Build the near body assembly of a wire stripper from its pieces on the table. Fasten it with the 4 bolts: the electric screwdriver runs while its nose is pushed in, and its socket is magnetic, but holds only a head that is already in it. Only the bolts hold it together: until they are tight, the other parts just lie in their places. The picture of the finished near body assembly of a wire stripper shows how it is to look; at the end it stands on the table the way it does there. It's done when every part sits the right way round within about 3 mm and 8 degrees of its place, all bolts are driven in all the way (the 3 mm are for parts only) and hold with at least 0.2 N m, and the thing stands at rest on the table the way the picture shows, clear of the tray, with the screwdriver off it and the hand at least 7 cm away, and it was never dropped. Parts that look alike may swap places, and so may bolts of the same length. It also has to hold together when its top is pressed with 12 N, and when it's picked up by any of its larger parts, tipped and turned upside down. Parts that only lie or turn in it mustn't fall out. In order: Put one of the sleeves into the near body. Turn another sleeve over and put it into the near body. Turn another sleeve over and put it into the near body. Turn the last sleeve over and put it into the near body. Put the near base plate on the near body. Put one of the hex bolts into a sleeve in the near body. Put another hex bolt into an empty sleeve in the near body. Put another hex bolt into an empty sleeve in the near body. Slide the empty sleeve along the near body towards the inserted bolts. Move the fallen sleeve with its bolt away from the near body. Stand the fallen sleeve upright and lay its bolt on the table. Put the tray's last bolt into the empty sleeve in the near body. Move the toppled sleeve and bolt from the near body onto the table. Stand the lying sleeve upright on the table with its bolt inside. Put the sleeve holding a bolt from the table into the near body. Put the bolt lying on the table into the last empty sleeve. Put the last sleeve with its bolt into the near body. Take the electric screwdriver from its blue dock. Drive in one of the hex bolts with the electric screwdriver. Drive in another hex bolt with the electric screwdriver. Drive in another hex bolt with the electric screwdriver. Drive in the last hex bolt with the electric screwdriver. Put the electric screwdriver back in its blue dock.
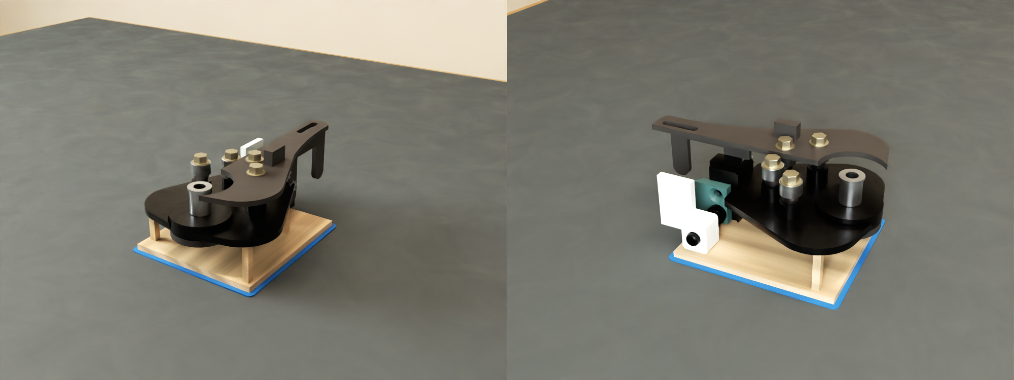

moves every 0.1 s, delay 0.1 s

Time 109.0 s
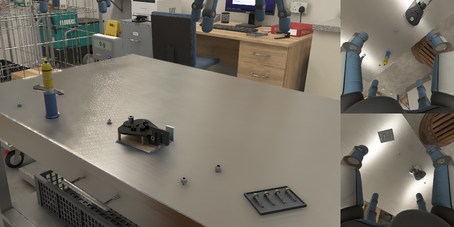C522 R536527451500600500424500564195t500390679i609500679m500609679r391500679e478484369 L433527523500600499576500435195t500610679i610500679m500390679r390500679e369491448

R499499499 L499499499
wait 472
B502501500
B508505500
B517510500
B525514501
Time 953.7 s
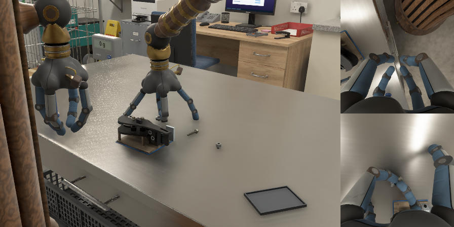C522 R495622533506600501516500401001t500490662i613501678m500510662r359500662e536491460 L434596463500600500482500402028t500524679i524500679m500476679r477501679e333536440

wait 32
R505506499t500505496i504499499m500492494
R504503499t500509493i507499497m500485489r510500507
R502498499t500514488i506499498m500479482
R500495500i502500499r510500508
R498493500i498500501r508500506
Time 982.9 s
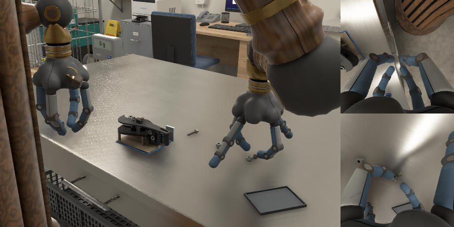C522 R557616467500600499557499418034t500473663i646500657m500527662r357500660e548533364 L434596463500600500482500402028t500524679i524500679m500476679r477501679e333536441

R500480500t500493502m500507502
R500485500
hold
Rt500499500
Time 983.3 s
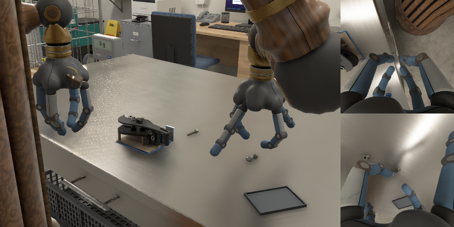C522 R558609467500600499557499418048t500466664i646500657m500533664r357500660e548533364 L434596463500600500482500402028t500524679i524500679m500476679r477501679e333536441

Rm500501500
R499499500
Re503498501
hold
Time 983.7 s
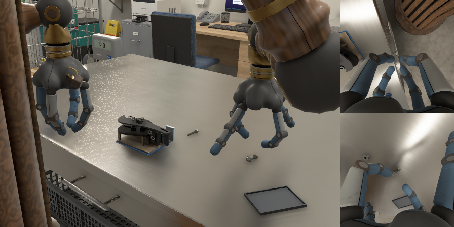C522 R558609467500600499557499418049t500465664i646500657m500535664r357500660e549532364 L434596463500600500482500402028t500524679i524500679m500476679r477501679e333536441

hold
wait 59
Rt500498502i498500502m500502502r497500498
Rt500483511i491500508m500517511r505500504
Rt500460517i478500515m500544517r519500512
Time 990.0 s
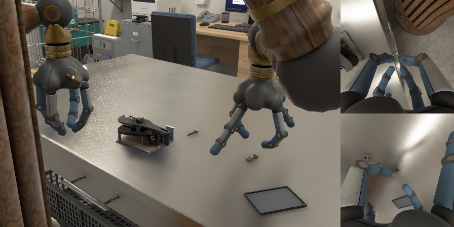C522 R558609467500600499557499418052t500464665i646500658m500536665r356500659e549532364 L434596463500600500482500402028t500524679i524500679m500476679r477501679e333536441

Rt500441513i473500517m500560513r530500517
Rt500445504i474500514m500556504r528500515
Rt500464498i482500508m500535498
Rt500483497m500518497
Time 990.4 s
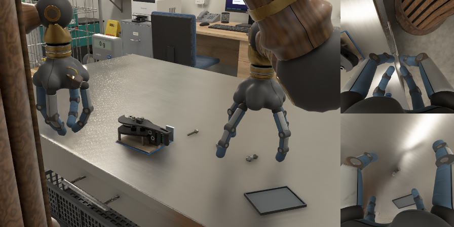C522 R558609467500600499557499418179t500400681i617499676m500599681r385500677e549532364 L434596463500600500482500402028t500524679i524500679m500476679r477501679e333536441

Rt500493498
Rm500503499
Rt500499500
Rt500503500i499501500m500499500r502500500
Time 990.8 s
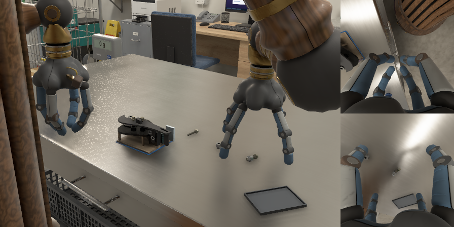C522 R558609467500600499557499418195t500389679i610499679m500610679r390500679e549532364 L434596463500600500482500402028t500524679i524500679m500476679r477501679e333536441

R500498499502495501500t500507500i495501500m500495500r505500500
R501497500503488501500i494500500m500494500r506500500
R502496500503484501500t500509500i490500500m500490500r510500500
R501497501504482502500t500510500i489500499m500489499r511500499e514489496
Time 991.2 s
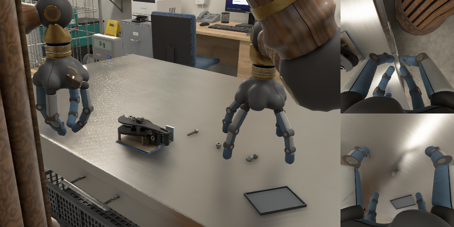C522 R558609468499600502567502425189t500396679i604500679m500604679r396500679e552530362 L434596463500600500482500402028t500524679i524500679m500476679r477501679e333536441

R502497501504482502500t500509500i489500499m500489499r511500499
R502496500504483501500t500506500i489500500m500489500r511500500
R501497500504483502500t500505500i488500500m500488500r512500500
R501497499504483502500t500506500i487500500m500487500r513500500
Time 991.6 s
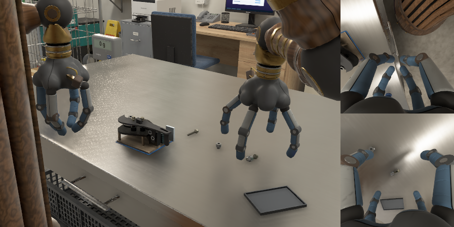C522 R559608468496600507584507447164t500407679i590500679m500590679r410500679e557526360 L434596463500600500482500402028t500524679i524500679m500476679r477501679e333536441

R502497500504483502500t500507500i488500500m500488500r512500500e512489498
R503497501504483502500t500508500i488500500m500488500r512500500
R502498501504483502500t500509500i488500500m500488500r512500500
R502498501504483501500t500509500i488500500m500488500r512500500
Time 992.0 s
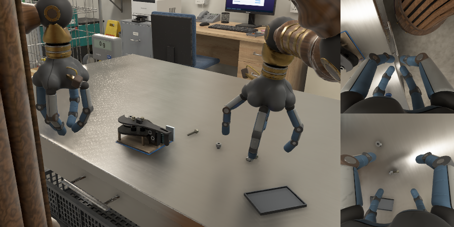C522 R560607469490599510595512471140t500416679i575500679m500575679r425500679e562521359 L434596463500600500482500402028t500524679i524500679m500476679r477501679e333536441

R502497501504483501500t500509500i488500500m500488500r512500500
R502497501503483502500t500509500i488500500m500488500r512500500
R502498501503483502500t500510500i488500500m500488500r512500500e512489504
R502498501504483502500t500511500i488500500m500488500r512500500
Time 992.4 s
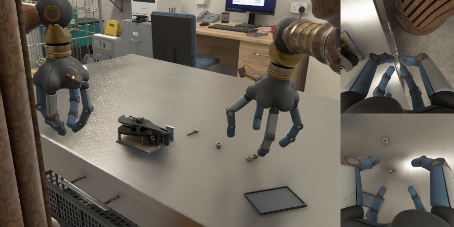C522 R561606470485598512599516498114t500427679i561500679m500561679r439500679e566517360 L434596463500600500482500402028t500524679i524500679m500476679r477501679e333536441

R503497500504483502500t500512500i488500500m500488500r512500500
R501496500503483502500t500512500i488500500m500488500r512500500
R501497501502483502500t500512500i488500500m500488500r512500500
R501498502501483503500t500512500i488500500m500488500r512500500
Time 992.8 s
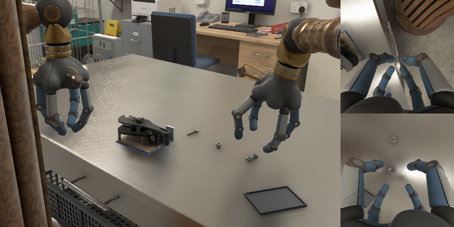C522 R562606470479597512595518525085t500442679i547500679m500547679r453500679e570513361 L434596463500600500482500402028t500524679i524500679m500476679r477501679e333536441

R502497502500483504500t500512500i490500500m500490500r510500500e512488518
R502497502500483504500t500512500i495500500m500495500r505500500
R502497502500483504500t500512500i495500500m500495500r505500500
R502498501500483504500t500512500i495500500m500495500r505500500
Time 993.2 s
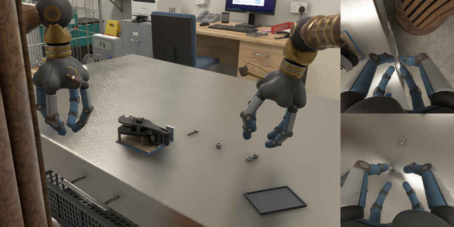C522 R563605472471595505584523549060t500457679i536500679m500536679r464500679e574509369 L434596463500600500482500402028t500524679i524500679m500476679r477501679e333536441

R501497501500483504500t500511500i495500500m500495500r505500500
R500497501500483504500t500506500i495500500m500494500r505500500
R502497501500483504500t500506500i495500500m500494500r505500500
R502498502500483504500t500504498i495500498m500495498r505500498e506491525
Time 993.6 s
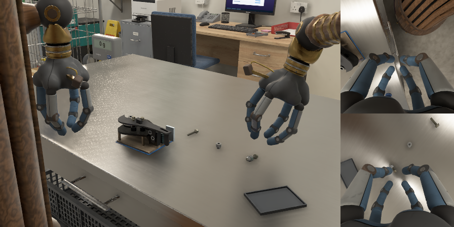C522 R564604472464593497566528569042t500469679i531500679m500530679r469500679e576506377 L434596463500600500482500402028t500524679i524500679m500476679r477501679e333536441

R502498502500483504500t500511495i486500493m500486493r514500493
R501498501500483503500t500518491i475500486m500475486r525500486
R501498501500483503500t500521489i470500482m500470482r530500482
R500498501500482503500i479500487m500479487r521500487
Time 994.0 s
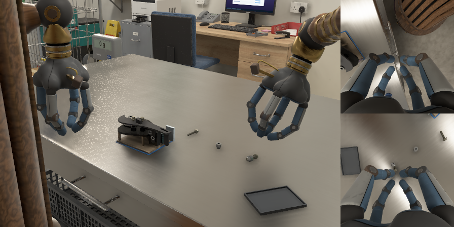C522 R565604473461591487544531584008t500484672i512500670m500512670r488500670e578503386 L434596463500600500482500402028t500524679i524500679m500476679r477501679e333536441

R500499501500482504500t500509495i486501492m500486491r514501492
R500499501499483504500m500486492
R501501502500486503500i486501492
R501505502500490502500t500509495m500485491r515501491e498496521
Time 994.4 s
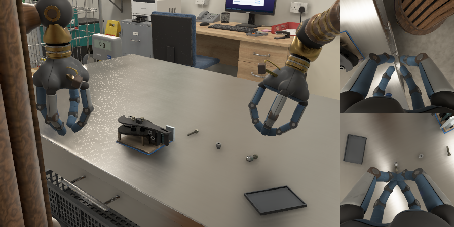C522 R565604473460589476519534592003t500487672i509499670m500510670r491499670e577501396 L434596463500600500482500402028t500524679i524500679m500476679r477501679e333536441

R500510500500494501500t500510495i485501491
R499514499t500510494m500484489
R498511499t500511494i484501490r516501490
R499504499500500499500t500511493m500483489
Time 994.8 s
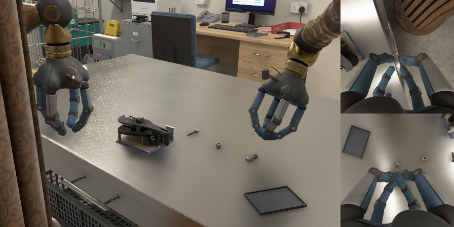C522 R566609474461588473511534593003t500487673i509499670m500509671r491499670e575502400 L434596463500600500482500402028t500524679i524500679m500476679r477501679e333536441

Ri484501489r517501489
Rt500512493i483501489
Rm500482488
hold
Rt500512492i482501488r518501488
Rt500513492m500481488
hold
Rm500481487
Ri481501487r519501487
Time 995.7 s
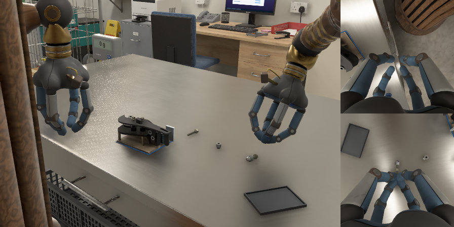C522 R566610474461588473511534593002t500488674i509499672m500509673r491499672e575502400 L434596463500600500482500402028t500524679i524500679m500476679r477501679e333536441

Rm500481486
hold
hold
Rt500514491
Rt500510494i485501491m500485490r515501491
Rt500505497i493501496m500492495r507501496
Rt500505497i493501496m500492496
Rt500513492i483501488m500482488r517501488
Rt500515490i480501486m500479485r520501486
Ri480501486
Rt500514491
Ri481501487m500480486
hold
Rr519501487
hold
hold
Rt500513492i482501488m500481487r518501488
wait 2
Ri483501489m500482488r518501489
Rt500512492r517501489
Rt500512493i484501490m500483489r516501490
Rt500511493i485501490m500484490r515501490
Rt500510494i486501491m500485491r514501491
Ri487501492m500486491r513501492
Rt500509495i488501493m500487492r512501493
Ri489501493
Rt500508495i489501493m500488493r511501493
Rt500507496i490501495m500489494r510501495
Rt500506497i492501496m500491495r508501496
Ri493501496m500492495r507501496
Rt500495503i508501505m500507505r492501505
hold
Rt500496502m500506504
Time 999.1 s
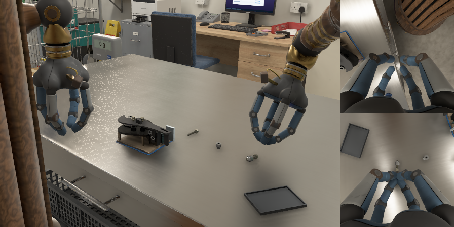C522 R566610474461588473511534593012t500484678i514500677m500515678r486500677e575502400 L434596463500600500482500402028t500524679i524500679m500476679r477501679e333536441

Rm500503501
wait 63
R498499499
R494502497497501497500
R488505495493501495500
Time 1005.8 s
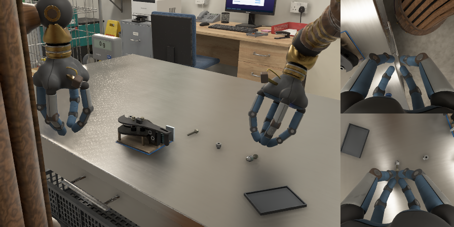C522 R566610473462588472512534593016t500482679i517500679m500518679r483500679e575502400 L434596463500600500482500402028t500524679i524500679m500476679r477501679e333536441

R485506494492501494500
R485506494492501494500
R485504493491501494500
R485503494491501494500
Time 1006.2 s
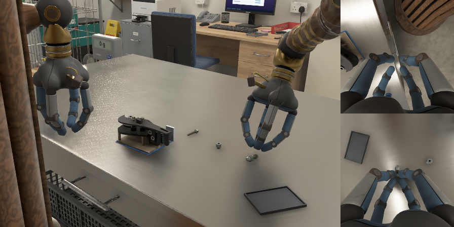C522 R560613470469587462517544588016t500482679i517500679m500518679r483500679e573503405 L434596463500600500482500402028t500524679i524500679m500476679r477501679e333536441

R490504497495501496500
R496506498
R499506498
R500504498
